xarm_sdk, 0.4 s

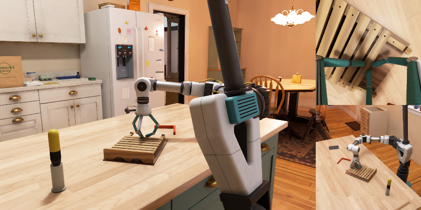R 646 -178 11, 0 0 -100, 52 -86 0, 20, tips 0 -18 167, 13 10 166, -12 10 166. Base. Camera -246 617 446, 69 -70 -20, -71 -70 -1
arm.set_servo_cartesian([645.7, -178.4, 11.5, 180.0, -0.2, 31.1])
arm.set_gripper_position(97)
arm.move_thumb(0.0, -17.6, 167.3)
arm.move_index(12.6, 9.7, 166.5)
arm.move_middle(-12.3, 9.5, 166.2)
base.move(0.0, 0.0, 0.0)

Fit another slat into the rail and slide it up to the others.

arm.set_servo_cartesian([645.8, -178.5, 11.5, 180.0, -0.2, 31.1])
arm.set_gripper_position(105)
arm.move_thumb(0.0, -18.6, 167.3)
arm.move_index(13.7, 9.7, 166.5)
arm.move_middle(-13.3, 9.5, 166.2)
base.move(0.0, 0.1, 0.0)
